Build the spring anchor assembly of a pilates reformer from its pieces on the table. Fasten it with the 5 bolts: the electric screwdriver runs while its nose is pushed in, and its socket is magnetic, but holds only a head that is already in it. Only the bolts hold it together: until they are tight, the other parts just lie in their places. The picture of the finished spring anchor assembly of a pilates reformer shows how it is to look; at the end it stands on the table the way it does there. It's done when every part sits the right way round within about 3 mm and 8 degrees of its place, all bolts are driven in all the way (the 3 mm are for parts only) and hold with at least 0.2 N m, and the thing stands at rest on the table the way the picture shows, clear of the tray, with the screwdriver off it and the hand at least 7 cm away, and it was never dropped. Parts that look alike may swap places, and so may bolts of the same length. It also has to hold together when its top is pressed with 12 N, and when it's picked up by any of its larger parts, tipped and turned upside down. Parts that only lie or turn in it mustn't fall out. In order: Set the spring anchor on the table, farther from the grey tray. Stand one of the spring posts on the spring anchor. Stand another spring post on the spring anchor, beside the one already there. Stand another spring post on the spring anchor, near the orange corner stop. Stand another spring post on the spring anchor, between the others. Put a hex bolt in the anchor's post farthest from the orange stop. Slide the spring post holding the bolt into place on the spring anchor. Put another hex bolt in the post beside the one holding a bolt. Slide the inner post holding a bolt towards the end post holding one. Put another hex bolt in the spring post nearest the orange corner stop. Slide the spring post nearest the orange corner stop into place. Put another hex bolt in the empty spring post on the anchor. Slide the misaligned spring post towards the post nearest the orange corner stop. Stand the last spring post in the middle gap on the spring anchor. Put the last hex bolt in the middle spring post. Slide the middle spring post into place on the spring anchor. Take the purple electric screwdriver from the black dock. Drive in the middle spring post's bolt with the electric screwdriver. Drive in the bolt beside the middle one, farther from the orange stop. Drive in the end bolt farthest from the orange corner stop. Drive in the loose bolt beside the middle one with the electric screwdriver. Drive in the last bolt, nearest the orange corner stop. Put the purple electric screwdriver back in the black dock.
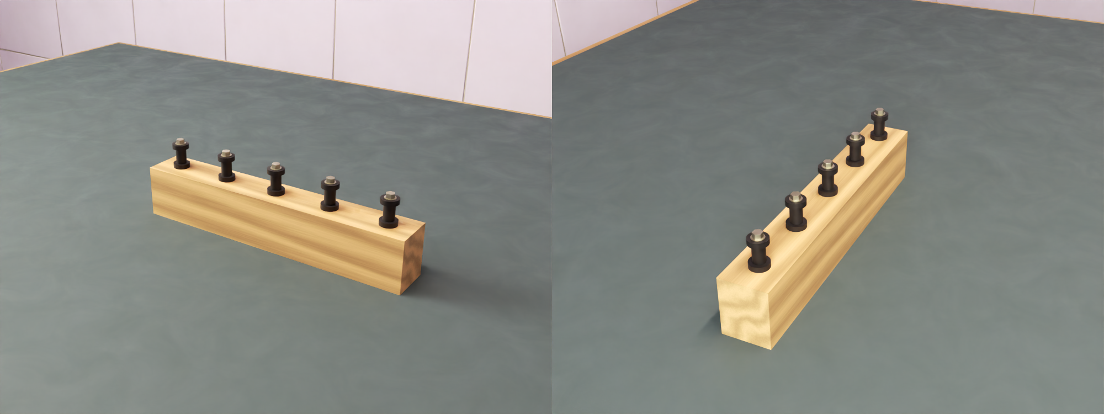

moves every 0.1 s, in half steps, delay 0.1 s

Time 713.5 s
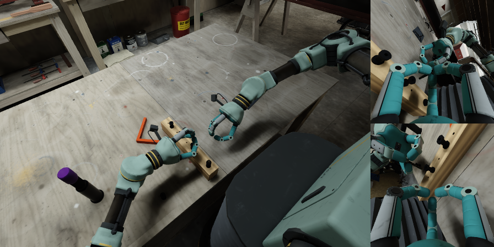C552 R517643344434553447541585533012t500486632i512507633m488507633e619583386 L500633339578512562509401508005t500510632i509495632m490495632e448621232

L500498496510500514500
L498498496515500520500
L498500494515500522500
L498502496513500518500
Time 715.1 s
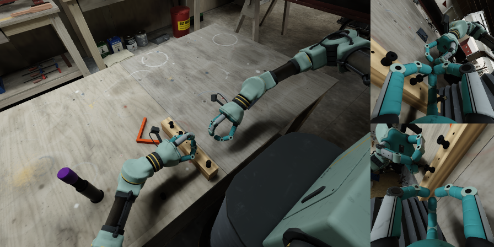C552 R517643344434553447541585533012t500486632i512507633m488507633e619583386 L499637338576516563522402498005t500510632i509495632m490495632e448621231

hold
hold
Lt500497498i498501499
hold
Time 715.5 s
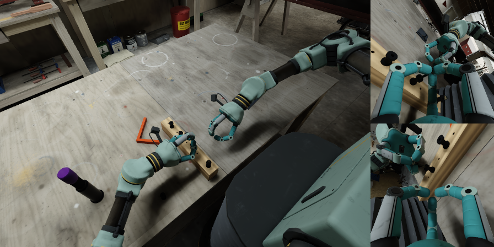C552 R517643344434553447541585533012t500486632i512507633m488507633e619583386 L499637338576516563522402499005t500511632i509495632m490495632e448621231

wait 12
L502500498
L502502500
L502506500
L502508500
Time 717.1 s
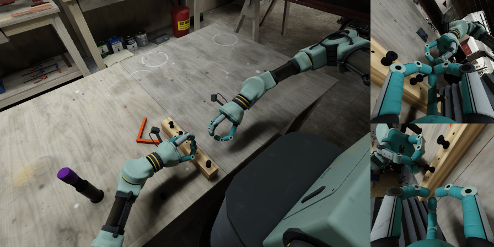C552 R517643344434553447541585533012t500486632i512507633m488507633e619583386 L499637338576516563522402499005t500510632i509495632m490495632e449622231

L502512498
L502514498500500502500
L502514498
L502514498
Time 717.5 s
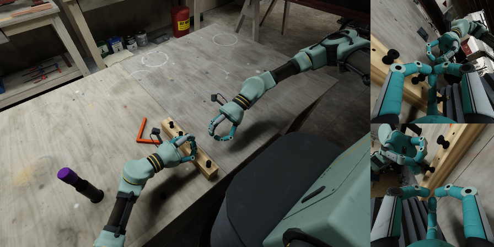C552 R517643344434553447541585533012t500486632i512507633m488507633e619583386 L500639338576516563522402499005t500510632i509495632m490495632e449622231

L502510498
L502508498
hold
hold
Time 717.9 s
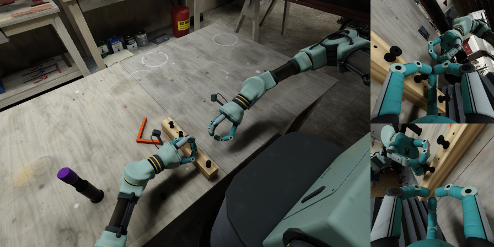C552 R517643344434553447541585533012t500486632i512507633m488507633e619583386 L500641338576517563523403499005t500510632i509495632m490495632e450623231

hold
hold
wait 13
Li498500499
hold
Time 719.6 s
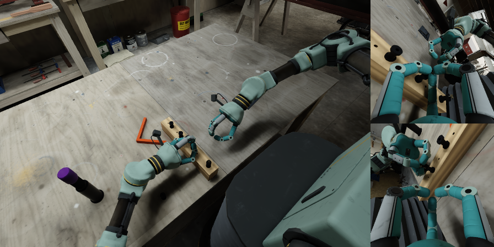C552 R517643344434553447541585533012t500486632i512507633m488507633e619583386 L500642338576517563523403499005t500510632i509495632m490495632e450623231

Lt500499499i499500500m501501499
Lt500501500i500501500m499500500
Lt500502500i502500500m498499500
Lt500503500i503499500m497498500
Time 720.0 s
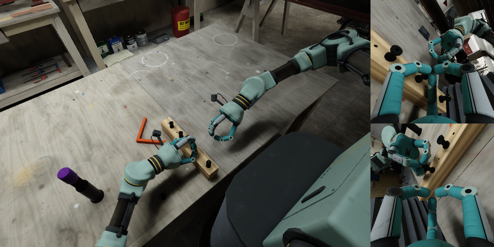C552 R517643344434553447541585533012t500486632i512507633m488507633e619583386 L500642338576517563523403499007t500511632i510495632m489495632e450623231

Lt500504500i504498500m497498500
Lt500510500i508495500m492495500
Lt500510500i509494500m492495500
hold
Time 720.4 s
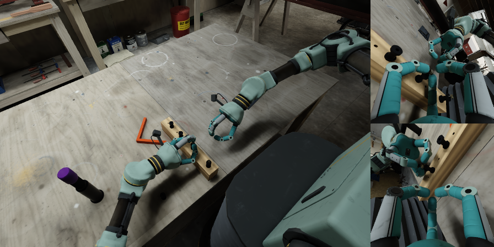C552 R517643344434553447541585533012t500486632i512507633m488507633e619583386 L500642338576517563523403499020t500518632i515492632m484491632e450623231

hold
hold
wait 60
L500496498498500502500
L500494498492500508500
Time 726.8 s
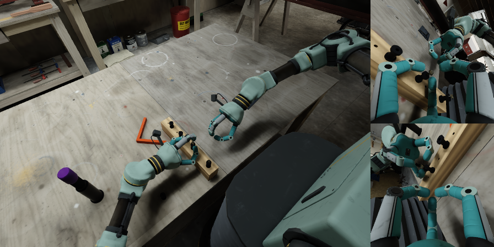C552 R517643344434553447541585533012t500486632i512507633m488507633e619583386 L500642338576517563523403499032t500524632i521488632m480488632e450623231

L502494498483500521500
L506492500469502535500
L508492500458500545500
L506490500448498552500
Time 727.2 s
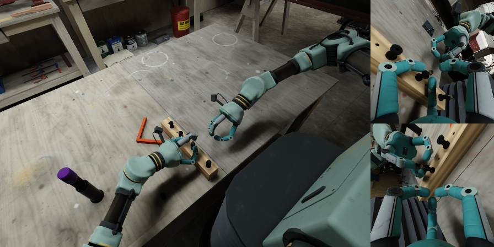C552 R517643344434553447541585533012t500486632i512507633m488507633e619583386 L500642338573531560533406508032t500524632i521488632m480488632e446618232

L502488500440492554500
L500486500434486552500
L498486500430474546500
L496486500427462540500
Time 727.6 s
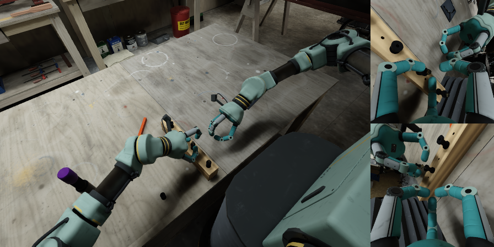C552 R517643344434553447541585533012t500486632i512507633m488507633e619583386 L501642338559566547556425535032t500524632i521488632m480488632e437599244

L498488500429450530500
L500490500431436522500
L502492498437426518500
L502492498441418516500
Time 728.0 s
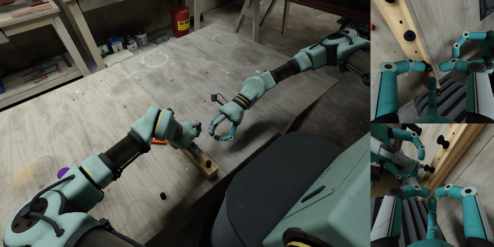C552 R517643344434553447541585533012t500486632i512507633m488507633e619583386 L499641338536588530552454572032t500524632i521488632m480488632e437586261

L502494498445412518500
L502496498449408520500
L504500498455408522500t500499500i499500500
L504504498461408521500
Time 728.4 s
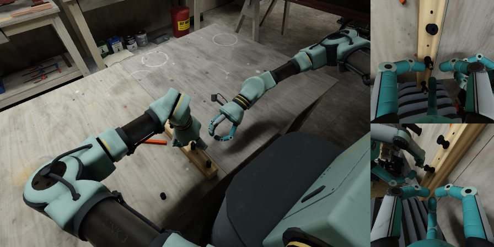C552 R517643344434553447541585533012t500486632i512507633m488507633e620583386 L499641337515598512509486599031t500524632i521488632m480488632e443579278

L504512500469416521500
L502522498477430519500
L502532500484452515500
L500542498492472508500
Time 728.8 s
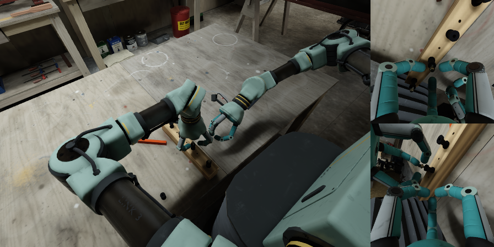C552 R517643345434553447541585533012t500486632i512507633m488507633e620583386 L499643337503600502474499596030t500523632i520488632m480488632e448578285

L500544498
L500538496
L502526498
hold
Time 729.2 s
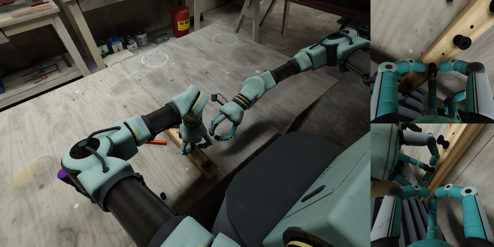C552 R517643345434553447541585533012t500486632i512507633m488507633e620583386 L499650337500600500465501594030t500523632i520488632m480488632e450582287

hold
hold
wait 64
Lt500496500i496502500m504502500
hold
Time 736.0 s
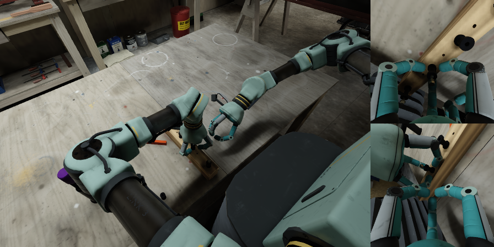C552 R517643345434553447541585532012t500486632i512507633m488507633e620583386 L499651337500600500466500594030t500523632i520488632m480488632e451583287

Lt500496500i496502500
Lt500497500i496503500m504502500
Lt500497500m504502500
Lt500497500i496503500m504502500
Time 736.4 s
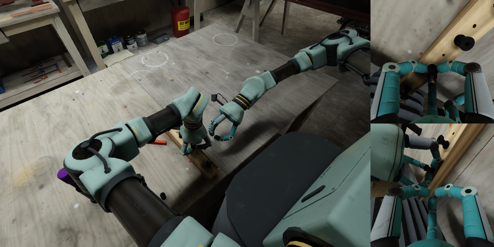C552 R517643345434553447541585532012t500486632i512507633m488507633e620583386 L499651337500600500466500594020t500518632i515491632m484491632e451583287

Lt500496500i496502500m504502500
Lt500496500i496502500m504502500
Lt500496500i496502500m504503500
Lt500496500i496502500m504503500
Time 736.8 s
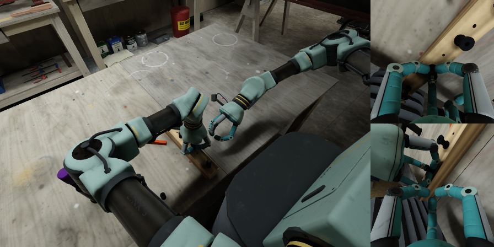C552 R517643345434553447541585532012t500486632i512507633m488507633e620583386 L499651337500600500466500594011t500514632i511493632m488493632e451583287

Lt500501500i501500500m502501500
Lt500499499i498502498m502501498
Lt500498497i496503496m504502496
Lt500497498m503502497
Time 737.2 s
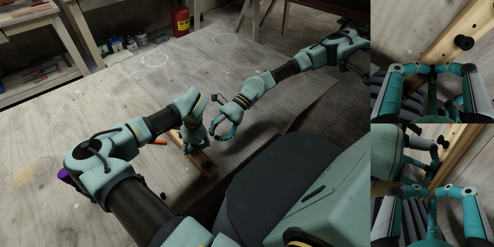C552 R517643345434553447541585533012t500486632i512507633m488507633e620583386 L499651337500600500466500594009t500513633i511494633m490494633e451582287

Lt500496498m503502498
Lt500497499i496502498
hold
hold
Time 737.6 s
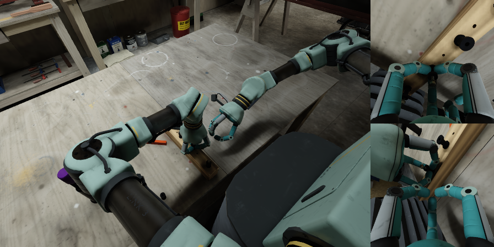C552 R517643345434553447541585532012t500486632i512507633m488507633e620583386 L499651337500600500466500594007t500512632i510494632m490494632e451583287

hold
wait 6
Lt500497498
hold
hold
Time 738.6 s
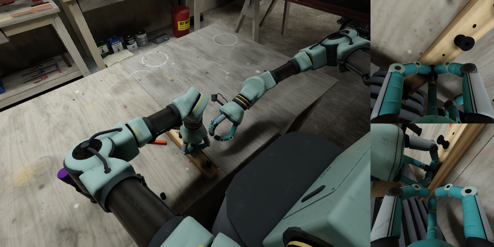C552 R517643345434553447541585532012t500486632i512507633m488507633e620583386 L499651337500600500466500594007t500512632i510494632m490494632e451583287

hold
hold
hold
Li497503498
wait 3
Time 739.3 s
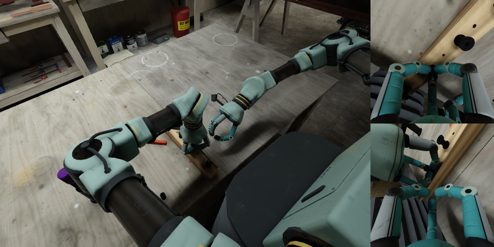C552 R517643345434553447541585533012t500486632i512507633m488507633e620583386 L499651337500600500466500594007t500512632i510494632m490494632e451583287

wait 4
Li496502498
hold
hold
hold
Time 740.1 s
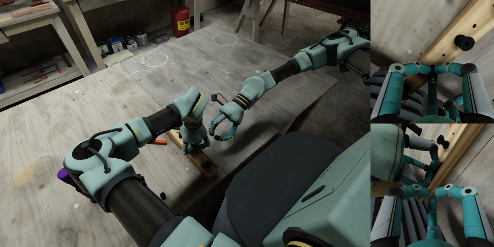C552 R517643345434553447541585532012t500486632i512507633m488507633e620583386 L499651337500600500466500594007t500512632i510494632m490494632e451583287

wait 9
L500498494i496503497
L500498492
L504496488
L508496486
L509496484
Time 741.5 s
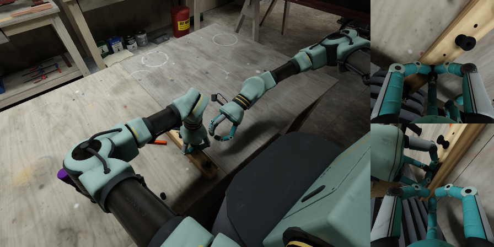C552 R517643345434553447541585532012t500486632i512507633m488507633e620583386 L499651336500600500466500594007t500512632i510494632m490494632e450583287

L511498482
L511500482
L511500482
L511500482
